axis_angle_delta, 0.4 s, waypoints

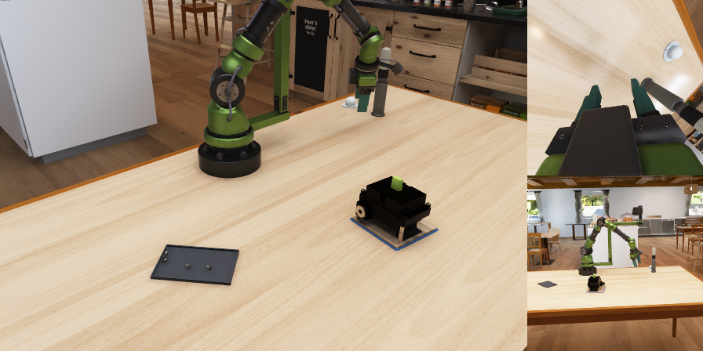R 78 458 93, -23 26 -94, -68 64 35, 56. Camera 875 -647 553, -66 58 -48, 66 75 0

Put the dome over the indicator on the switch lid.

position: -5.7 5.6 -0.8; rotation: 0.69 -0.27 0.67 26.2
